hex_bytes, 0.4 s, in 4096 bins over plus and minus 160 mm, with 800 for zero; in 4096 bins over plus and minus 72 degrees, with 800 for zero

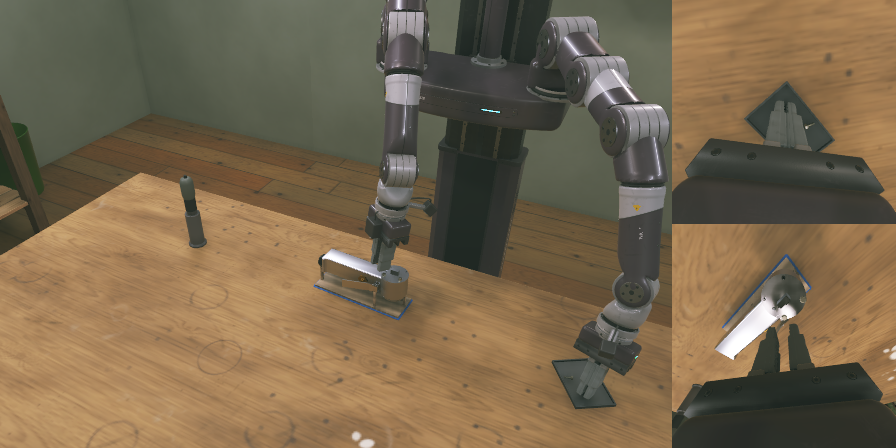R 89 728 922, -12 99 -2, 44 4 -90, 17. L 468 842 670, -23 95 -21, -68 0 73, 3. Base. Camera 861, -1 56 83, 100 1 0

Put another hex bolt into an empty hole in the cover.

88A87B6007DB85B785D8D84E80271D800800800F15800800800
